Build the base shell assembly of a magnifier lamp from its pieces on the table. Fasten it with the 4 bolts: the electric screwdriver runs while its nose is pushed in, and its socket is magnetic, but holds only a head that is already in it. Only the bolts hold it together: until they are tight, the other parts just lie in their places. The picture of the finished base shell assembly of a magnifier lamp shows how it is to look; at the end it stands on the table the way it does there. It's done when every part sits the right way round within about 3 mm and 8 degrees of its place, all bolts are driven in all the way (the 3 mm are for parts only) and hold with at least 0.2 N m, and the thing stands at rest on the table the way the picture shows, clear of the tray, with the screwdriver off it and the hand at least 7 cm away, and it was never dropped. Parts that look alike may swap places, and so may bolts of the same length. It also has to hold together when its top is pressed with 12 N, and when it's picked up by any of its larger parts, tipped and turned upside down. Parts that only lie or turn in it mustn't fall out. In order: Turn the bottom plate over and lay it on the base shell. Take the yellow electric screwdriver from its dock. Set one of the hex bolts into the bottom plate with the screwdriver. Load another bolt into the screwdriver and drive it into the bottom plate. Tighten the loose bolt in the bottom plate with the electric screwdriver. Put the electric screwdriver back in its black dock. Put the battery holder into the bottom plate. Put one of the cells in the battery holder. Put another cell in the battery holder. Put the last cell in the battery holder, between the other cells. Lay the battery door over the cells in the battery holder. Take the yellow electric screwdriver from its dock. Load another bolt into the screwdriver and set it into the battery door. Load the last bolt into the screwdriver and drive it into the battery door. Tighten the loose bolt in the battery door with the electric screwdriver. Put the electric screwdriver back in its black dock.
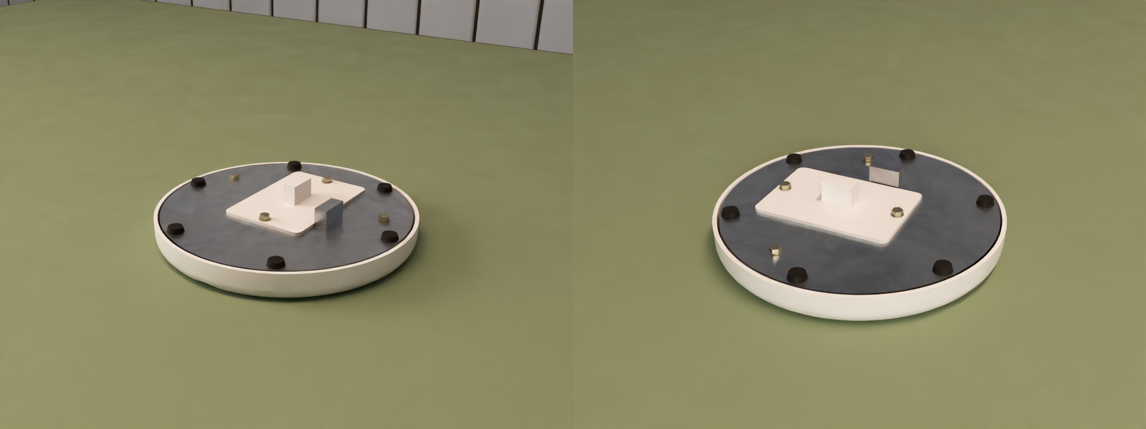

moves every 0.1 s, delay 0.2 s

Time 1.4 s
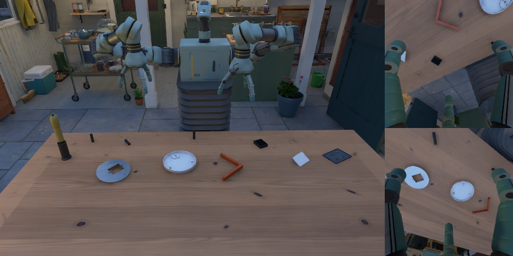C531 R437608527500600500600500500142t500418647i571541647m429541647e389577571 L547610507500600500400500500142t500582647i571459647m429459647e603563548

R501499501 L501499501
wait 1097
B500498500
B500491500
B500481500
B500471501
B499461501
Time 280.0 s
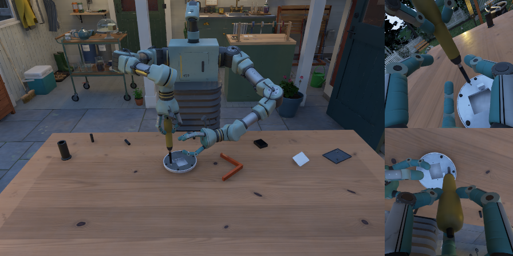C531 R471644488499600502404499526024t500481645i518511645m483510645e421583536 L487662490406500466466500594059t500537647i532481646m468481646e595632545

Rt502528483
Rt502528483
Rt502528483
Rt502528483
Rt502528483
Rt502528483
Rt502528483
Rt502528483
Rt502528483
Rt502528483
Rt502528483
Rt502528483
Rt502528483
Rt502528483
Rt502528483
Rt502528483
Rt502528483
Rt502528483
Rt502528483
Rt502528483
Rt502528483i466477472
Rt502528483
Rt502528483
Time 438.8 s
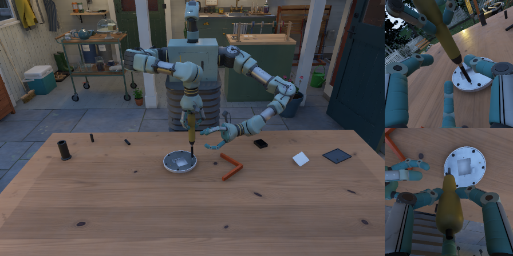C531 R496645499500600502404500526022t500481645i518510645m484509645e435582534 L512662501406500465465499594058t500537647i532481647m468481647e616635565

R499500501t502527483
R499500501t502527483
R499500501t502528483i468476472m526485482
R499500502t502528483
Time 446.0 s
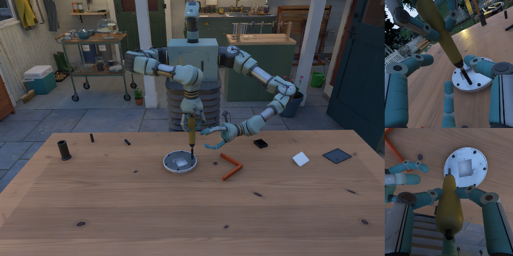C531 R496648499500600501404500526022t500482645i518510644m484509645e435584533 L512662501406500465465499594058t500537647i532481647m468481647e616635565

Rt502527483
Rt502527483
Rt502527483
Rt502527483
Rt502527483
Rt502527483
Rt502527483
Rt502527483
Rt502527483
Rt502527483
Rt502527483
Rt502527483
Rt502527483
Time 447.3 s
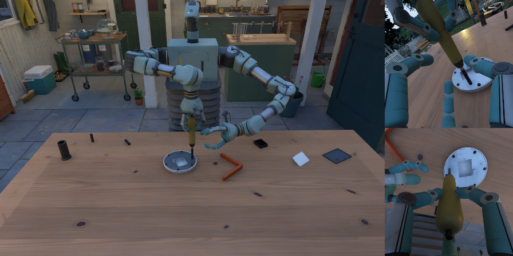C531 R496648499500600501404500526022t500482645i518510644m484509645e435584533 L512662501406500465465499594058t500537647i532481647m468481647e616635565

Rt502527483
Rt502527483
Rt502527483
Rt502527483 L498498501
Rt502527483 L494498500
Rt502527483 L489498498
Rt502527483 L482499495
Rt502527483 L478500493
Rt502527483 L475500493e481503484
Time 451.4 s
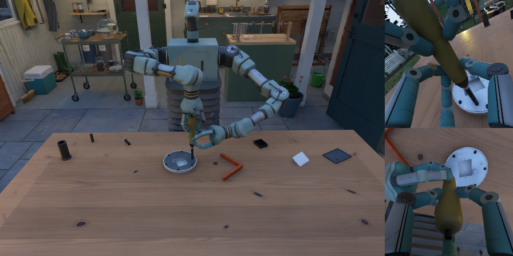C531 R496648499500600501403500526022t500481645i518509644m484509645e435584533 L497662496406500465465500594019t500528646i506490642m494490642e605638557

Rt503527483 Lm516523483
Rt503527483
Rt503528483 Li484523483m515523484
R498502501t502528483 L501500502t500466482m515524484
Rt503528483 Li485524484m514524484
R498503501t503528483 L501501501
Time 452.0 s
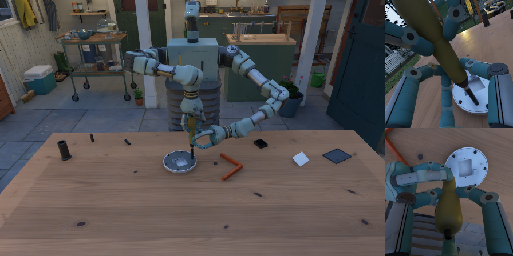C531 R496648499500600501403500526022t500481645i518509644m484509645e435584533 L497662496406500465465499594019t500529646i507491642m493491642e605638557

R498503501t503528483 L501501501t500466481i486524483m513524484
R498504501t503528483 L500502501
Rt503528483 Li487524484m512524485
R498504501t503528483
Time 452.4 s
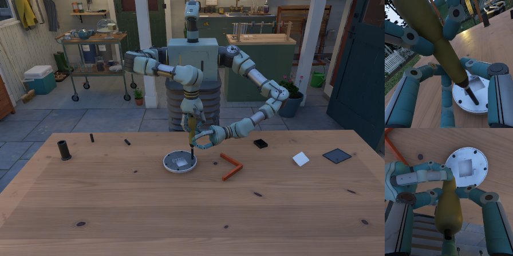C531 R496649499500600501403500526022t500481645i518509644m484509645e435584533 L497662496406500466466500594018t500529646i507491642m493491642e605639557

Rt503528483 L500501502i488525485m511525486
Rt503528483
Rt503528483 L500501502i489525485m510525486
Rt503527483
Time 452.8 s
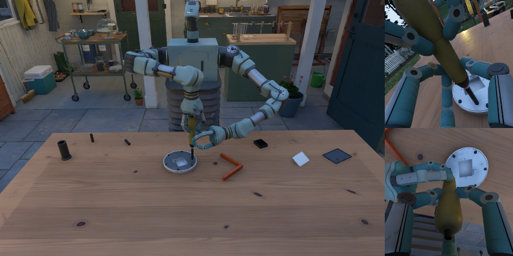C531 R496649499500600501403500526022t500481645i518509644m484509645e435584533 L497663496406500465465500594018t500529646i507492642m493491642e605639557

R498503500t503528483 Lt500465480m509525486
Rt503528483 Li490525486m508525487
Rt503528483 Li491525486m508526487
Rt503528483 Li491526486
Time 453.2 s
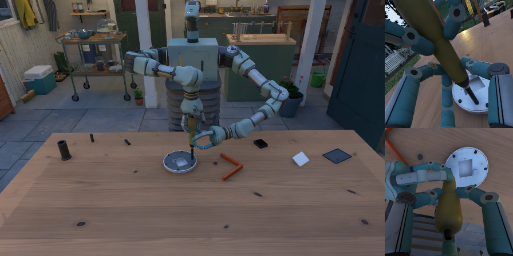C531 R496649499500600501403500526022t500481645i518509644m484509645e435584533 L498663496406500465465500594018t500530646i507492642m493492642e605639557

Rt503528483 Lt500464480
R498502501t503528483 Lm508525487
Rt503528483
Rt503528483i467481475m523481483 L499500503i492524487m507524488
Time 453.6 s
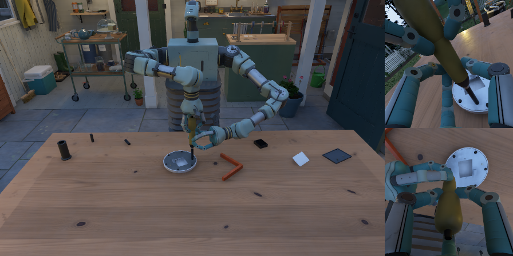C531 R496649499500600501403500526022t500481645i518509644m484509645e435584533 L498663496406500465465500594018t500530646i507492643m493492643e605639557

Rt503528483 L499500503500501500500t500464482i476516479m523516479
Rt503528483 Lt500465482i475517477
Rt503528483i466479473 Lt500466483m523518478
Rt503528483i466479472
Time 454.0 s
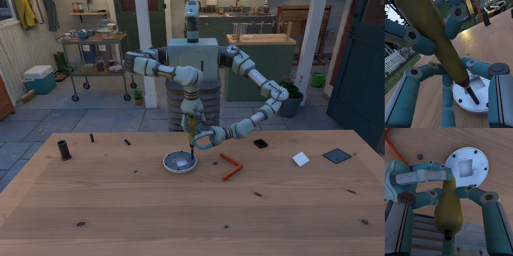C531 R496649499500600501403500526022t500481645i518509644m484509645e435584533 L498663496406500465465500594018t500530647i507492642m493492642e605639557

Rt503528483 Li477520477m522520478
Rt503528483i467479473
Rt503528483i467479474
Rt503528483
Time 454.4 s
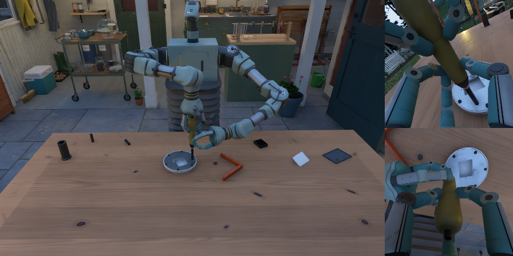C531 R496649499500600501403500526022t500481645i518509644m484509645e435584533 L497663496406500466466500594018t500529646i506491642m494491642e605639556

Rt503528483 Li477521477
Rt503528483i467479473
Rt503528483 Lm522521478
Rt503528483
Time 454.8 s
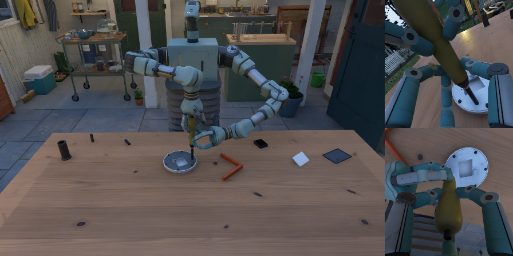C531 R496649499500600501403500526022t500481645i518509644m484509645e435584533 L497663496406500466466500594018t500529646i506491642m494491642e605639556

Rt503528483 Lm522521477
Rt503528483i467479474
Rt503528483 Lt500468484
Rt503528483
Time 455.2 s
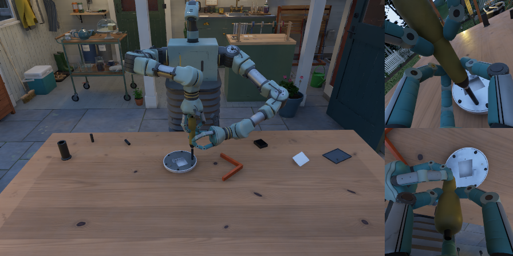C531 R496649499500600501403500526022t500481645i518509644m484509645e435585533 L497663496406500466466499594018t500529646i506491642m494491642e605639556

Rt503528483
Rt503528483
Rt503528483
Rt503528483
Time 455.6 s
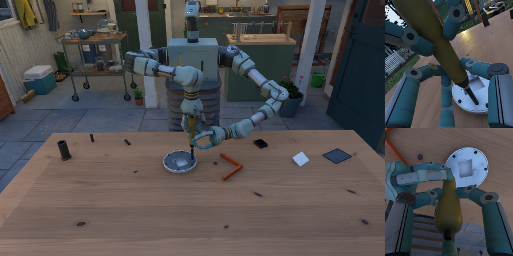C531 R496649499500600501403500526022t500481645i518509644m484509645e435584533 L497663496406500466466499594018t500529646i506491642m494491642e605639556

Rt503528483
Rt503528483
Rt503528483
Rt503528483m524482483
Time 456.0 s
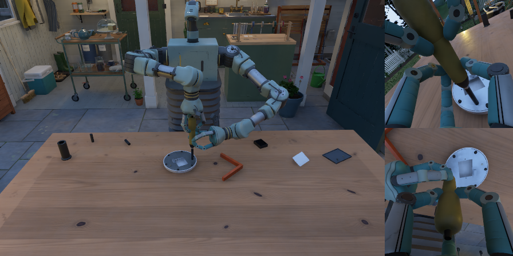C531 R496649499500600501403500526022t500481645i518509644m484509645e435584533 L497663496406500466466499594018t500529646i506491642m494491642e605639556

Rt503528483 Li477522476
Rt503528483
Rt503528483i467479473
Rt503528483 Lt500467484
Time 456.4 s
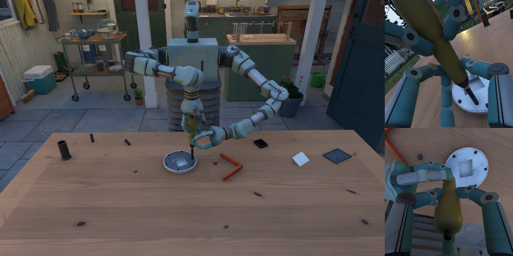C531 R496649499500600501403500526022t500481645i518509644m484509645e435584533 L497663496406500466466499594018t500529646i506491642m494491642e605639556

Rt503528483
Rt503528483
Rt503528483 Lm521522478
Rt503528483
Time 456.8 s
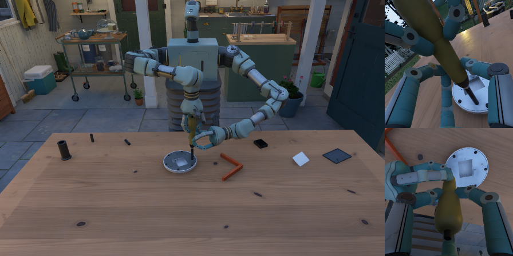C531 R496649499500600501403500526022t500481645i518509644m484509645e435584533 L497663496406500466466499594018t500529646i506491642m494491642e605639556

Rt503528483 Lm521522477
Rt503528483
Rt503528483
Rt503528483 Li478522476
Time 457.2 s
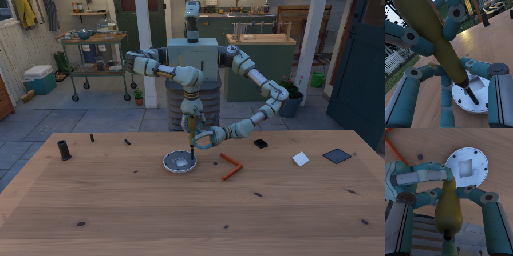C531 R496649499500600501403500526022t500481645i518509644m484508645e435585533 L497663496406500466466499594018t500529646i506491642m494491642e605639556

Rt503528483i467480474
R498501501t503528483
Rt503528483 L500499502
R498500501t503528482i467479473 Lt500469485i479521478m520521479
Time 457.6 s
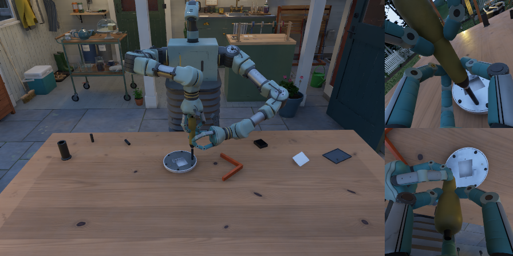C531 R496649499500600501403500526022t500481645i518509644m484509645e435585533 L497663496406500466466500594018t500529646i506491642m494491642e605639556

Rt503528482 L500498502t500473489i484519484m515519485
R498499501t503528482 L500498502t500479492i487515488m512515489
Rt503528483i467479474 L500498502t500491497i494507496m505507496
R498499501t503528483 L500498503t500500499i499500500m501500500
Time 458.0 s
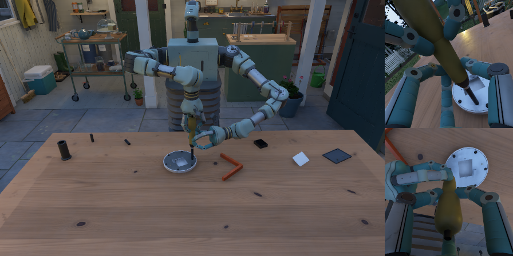C531 R496649499500600501403500526022t500481645i517509644m484509645e435584533 L497663496406500466466499594018t500529646i506492642m494491642e605639556

Rt503528483 L500498502t500501500i501499500m499499500
Rt503528483i467479473m525482482 L500498502t500502500i502499500m498499500
R498499501500498500500t503528483i467478473 L505498504t500503500i503499499m497499499
R498498501500495500500t503528483m526483482 L512498506t500509500i517493502m483493502
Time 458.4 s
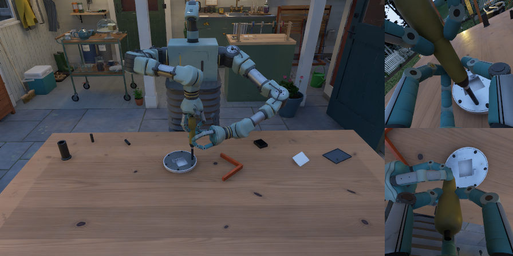C531 R496649499500600501403500526022t500481645i516510644m483508645e435584533 L498663496406500466466499594022t500532646i508490643m493489643e605638557

R498498501500497500500t502528483i468477473m527484482 L521499510t500510500i524491503m475490503
R498498502500501500500t502528483i469476473 L527499511t500506500i519493503m480494503
R498498502500507500500t502528483i470476473m528486482 L528499512t500499500m489497502
R499497502500509500500t502528483 L525498510t500495500i504500501
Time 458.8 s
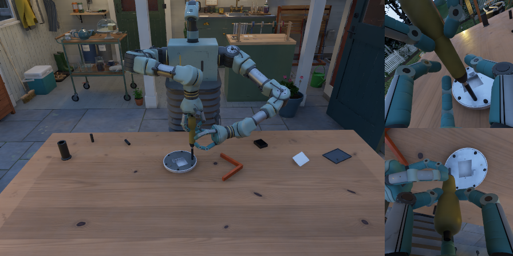C531 R496648499500600502403500522022t500481645i515511644m481506645e435584533 L501663498406500466466499594045t500540647i521484645m480484644e608637559

R499497501500506500500t502528483i471476475 L517498508i502500501
R499497501500500500500t502528482i471476475
R499497501499494500500t502529482
R499497501499491500500t502529482i470476473
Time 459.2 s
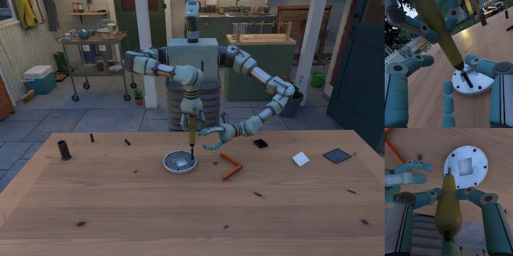C531 R496648499500600502405500530022t500481645i515511644m482507645e435584533 L510663501406500465465499594058t500538647i532481646m469481646e615635563

R499496501499494500500t502528482m528486481e502504499 L499499501
R499496501500500500500t502528483i471476474
R499496501500506500500t502528482
R499496501500509499500t502529482i471475474
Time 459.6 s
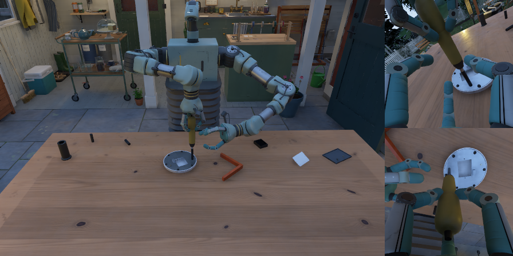C531 R496648499500600501403500523022t500481645i516511644m482507645e435584533 L511662501406500466466499594058t500537647i532481647m469481646e615634564

R499496502500506499500t502529482i471476475
R499496502500500500500t502528482i471476475
R499496502500494500500t502528482
R499496502499491500500t502529482
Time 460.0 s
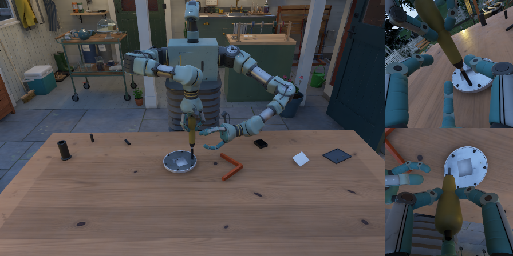C531 R496648499501600502405500530022t500481645i516510644m483508645e434585533 L511663501406500466466499594058t500537647i532481647m469481646e615635564

R499495502t502529482
R499494502500498500500t502528482m528486481
R499493501500502500500t502528482
R499493501500504500500t502529482i471475474
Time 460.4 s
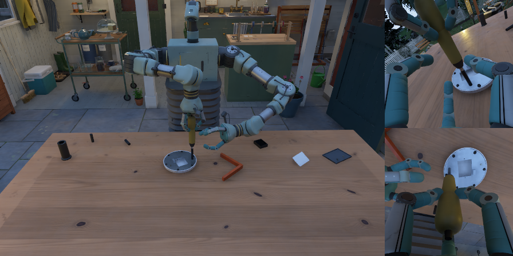C531 R496648499500600501403500523022t500481645i516510645m483508645e434584533 L511663501406500466466499594058t500537647i532481647m469481646e615635564

Rt502529482
Rt502528483i471476476
Rt502528483
Rt502528483i470477475
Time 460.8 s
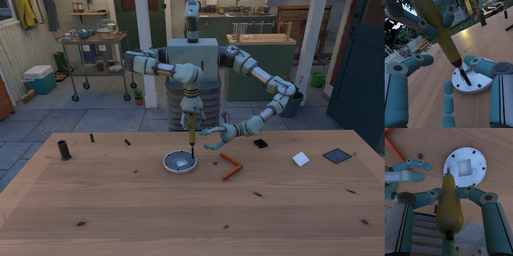C531 R496647499500600501403500525022t500481645i517510645m484509645e435584534 L511663501406500466466499594058t500537647i532481647m469481646e615635564

Rt502529482i468476472m526484482
Rt502529482
Rt502528482i468477473
Rt502528483
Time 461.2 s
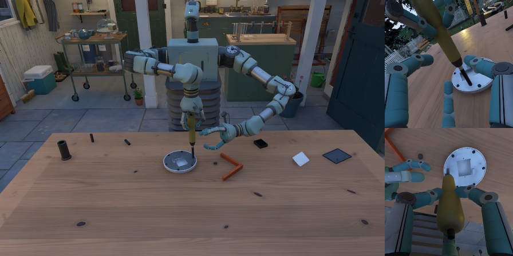C531 R495646499500600501403500526022t500481645i518509645m485509645e435584534 L511663501406500466466499594058t500537647i532481647m469481646e615635563

Rt502528483
Rt502528483
Rt502528483
Rt502528483
Rt502528483
Rt502528483
Rt502528483
Rt502528483m526483482
Rt502528483
Rt502528483i467477472
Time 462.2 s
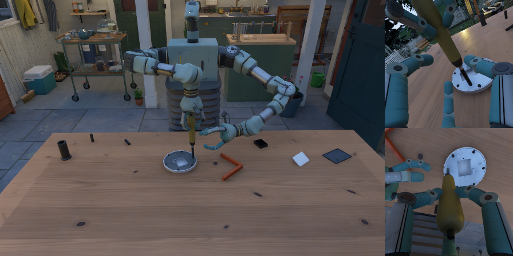C531 R495646499500600501403500526022t500481645i518509645m484509645e435584534 L511663501406500466466499594058t500537647i532481647m469481646e615635563

Rt502528483
Rt502528483
Rt502528482i467477471
Rt502528483
